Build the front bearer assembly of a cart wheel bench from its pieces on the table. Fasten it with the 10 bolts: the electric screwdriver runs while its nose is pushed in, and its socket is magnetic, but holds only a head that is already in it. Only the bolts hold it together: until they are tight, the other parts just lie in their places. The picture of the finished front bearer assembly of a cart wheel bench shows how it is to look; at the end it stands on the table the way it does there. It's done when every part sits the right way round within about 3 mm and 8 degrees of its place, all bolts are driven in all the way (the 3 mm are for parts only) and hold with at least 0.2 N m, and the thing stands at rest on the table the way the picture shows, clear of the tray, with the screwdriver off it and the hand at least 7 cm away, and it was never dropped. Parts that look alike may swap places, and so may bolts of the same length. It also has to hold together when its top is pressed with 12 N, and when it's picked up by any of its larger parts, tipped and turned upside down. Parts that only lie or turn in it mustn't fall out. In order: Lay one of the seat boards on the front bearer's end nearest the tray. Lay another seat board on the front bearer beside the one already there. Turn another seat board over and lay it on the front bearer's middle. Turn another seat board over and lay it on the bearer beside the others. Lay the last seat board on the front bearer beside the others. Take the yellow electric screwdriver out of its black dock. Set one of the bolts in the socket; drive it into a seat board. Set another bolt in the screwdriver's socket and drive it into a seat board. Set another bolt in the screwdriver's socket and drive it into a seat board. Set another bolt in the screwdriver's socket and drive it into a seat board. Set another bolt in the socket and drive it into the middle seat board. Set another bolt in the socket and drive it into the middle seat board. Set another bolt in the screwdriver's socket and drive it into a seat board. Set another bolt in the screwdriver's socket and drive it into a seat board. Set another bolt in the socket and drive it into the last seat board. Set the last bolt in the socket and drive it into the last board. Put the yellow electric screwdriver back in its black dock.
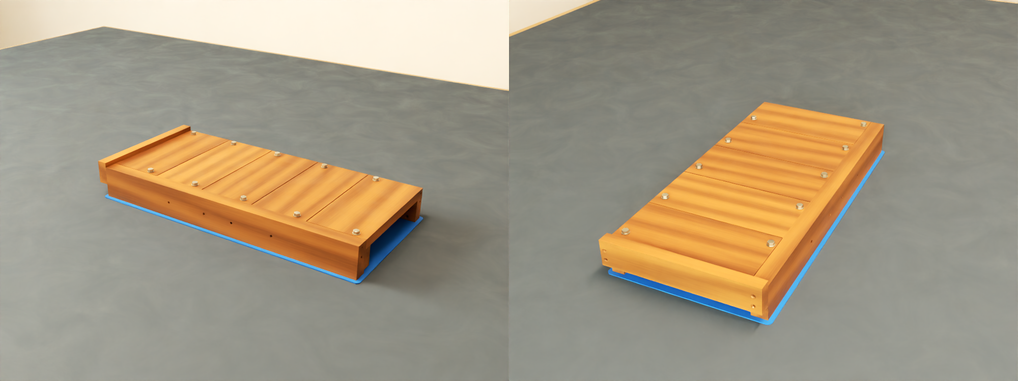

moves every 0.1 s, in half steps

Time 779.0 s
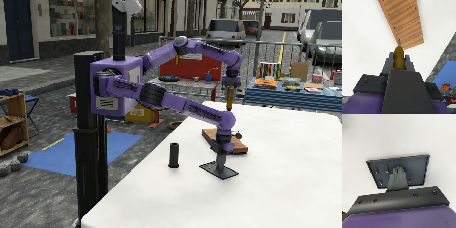C516 R556657581496600497566500425002e483572559 L580603684501600501407501536029e513537734

L498510499
L498512499
L498512499
L498510499
L498508499
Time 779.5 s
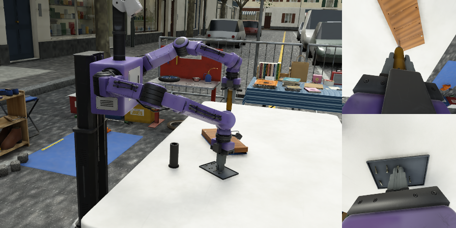C516 R556657581496600497566500425002e483572559 L580606684501600501407501536029e514539735

L498506499
L498504499
L498502499
L498502499
hold
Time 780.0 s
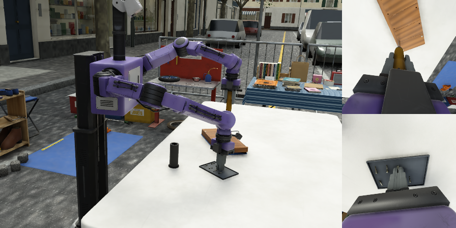C516 R556657581496600497566500425002e483572559 L580607684501600501407501536029e514539735

hold
hold
L500498500
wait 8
R498498499
R500490500 L500500500
R499478502 L500504500
R499462502 L500508500
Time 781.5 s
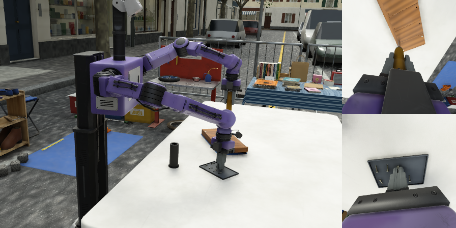C516 R557655581496600497566500425002e483571559 L580608684501600501407501536029e514539735

R495452509504496501500 L499510502
R492450518514492502500 L499512502
R486456535527482502500 L499512502
R479468556543474504500 L500514500
R473476575556466502500 L500514500
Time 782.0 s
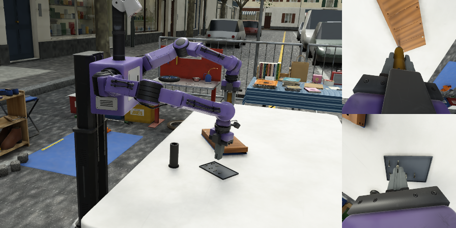C516 R554646588494599513574513434002e480568556 L580610684501600501407501536029e515540735

R469484589565462500500 L500512500
R464486596571460496500
R461488599574460493500
R461486601576460487500
R461484599577464483500 L500510500
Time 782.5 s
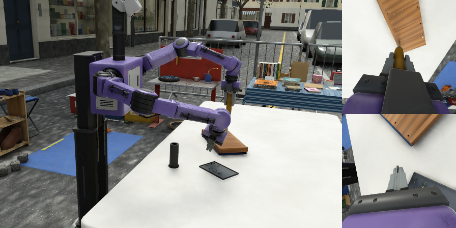C516 R546643608487581558590534472002e476577552 L580610684501600501407501536029e515540735

R464480598578468479500
R462480595579472478500
R461482593578474473500
R460482590579478471500 L500510500
R462482584575484470500
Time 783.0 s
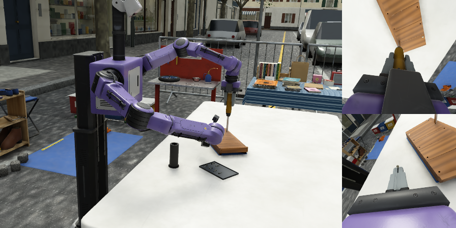C516 R537639628483540590597522509002e472590551 L580610684501600501407501536029e515540735

R465482575571490471500 L500512500
R471484562559494475500
R481488546544496481500
R488492530529498488500
hold
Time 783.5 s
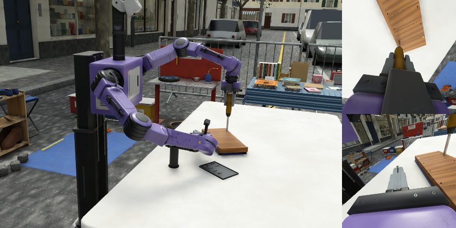C516 R532636639482509598598502518002e469602555 L580610684502600501407501536029e515540735

hold
L500510500
hold
hold
L499512502
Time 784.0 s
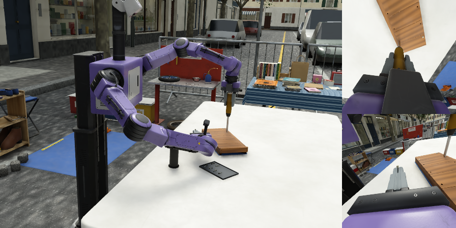C516 R532636640482508598598502518002e469603555 L580611684502600501407501536029e515540735

hold
hold
hold
hold
hold
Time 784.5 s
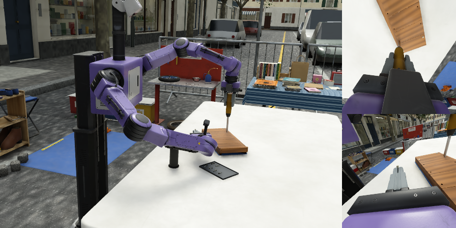C516 R532636640482508598598502518002e469603555 L579611684502600501407501536029e515540735

hold
hold
hold
hold
L500510500
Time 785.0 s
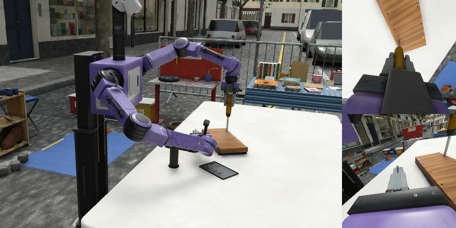C516 R532636640482508598598502518002e469603555 L579611684502600501407501536029e515540735

hold
L500512500
hold
hold
hold
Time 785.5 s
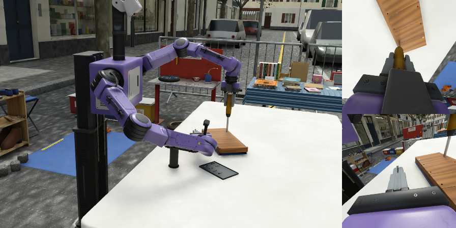C516 R532636640482508598598502518002e469603555 L579611684502600501407501536029e515540735

L500512500
hold
hold
hold
L499512502
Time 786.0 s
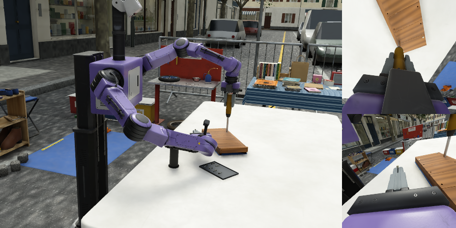C516 R532636640482508598598502518002e469603555 L579611684502600501407501536029e515540735

hold
hold
L500512500
hold
hold
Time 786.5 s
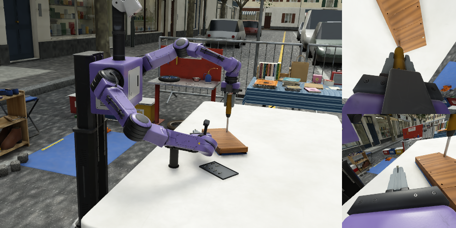C516 R532636640482508598598502518002e469603555 L579612684502600501407501536029e515540735

hold
hold
hold
hold
hold
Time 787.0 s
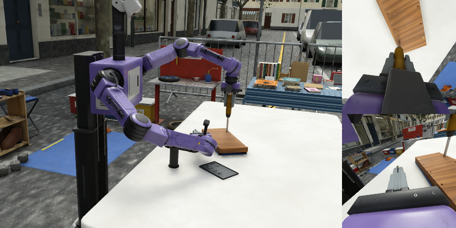C516 R532636640482508598598502518002e469603555 L579612684502600501407501536029e515540735

hold
hold
hold
hold
hold
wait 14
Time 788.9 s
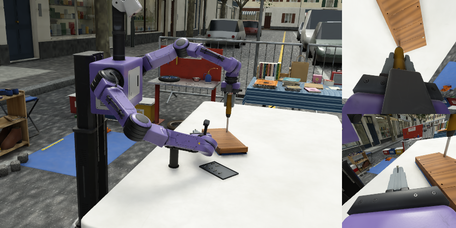C516 R532636640482508598598502518002e469603555 L579612684502600501407501536029e515540735

L501506503
L501498503
L499488502
L498474499
L495458496
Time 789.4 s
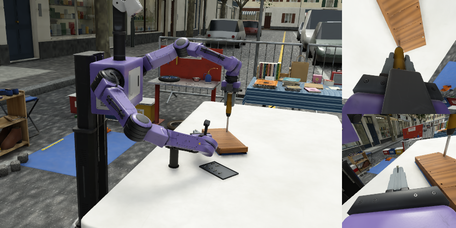C516 R532636640482508598598502518002e469603555 L580610684501600501407501536029e515540735

L487440489
L473438479
L456446460
L442454445e482466492
L428460432
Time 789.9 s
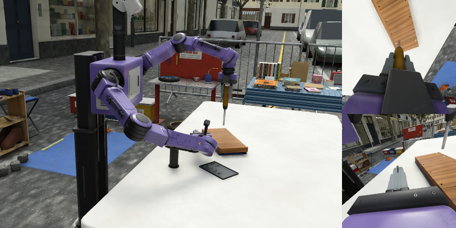C516 R532636640482508598598502518002e469603555 L572598677501600501407501536029e511533734

L420462423
L415462419
L414464417
L414464417
L415464419
